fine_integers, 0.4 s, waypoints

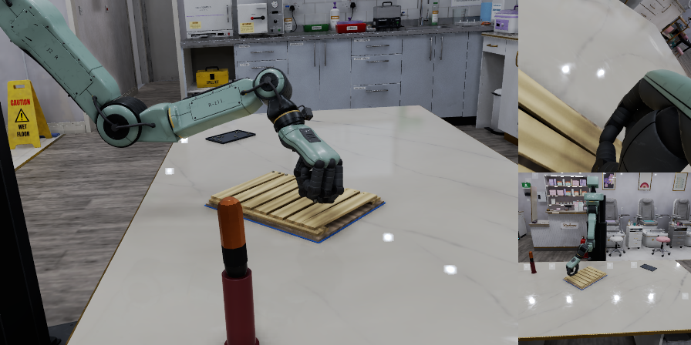R 748 -20 44, -5 -13 -99, 82 -58 4, 0, tips 22 48 128, 25 64 130, 8 53 80, -13 50 71. Base. Camera 870 -999 445, -23 92 -32, 97 22 -5
74845,-2039,4378,27039,13938,-1623,0,2222,4817,12794,2506,6366,13015,832,5268,7989,-1343,5030,7111,0,0,0

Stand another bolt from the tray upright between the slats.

76131,-44,2824,27031,13942,-1609,0,2243,4947,12729,2532,6241,12960,831,5270,7979,-1340,4958,7129,0,0,-1
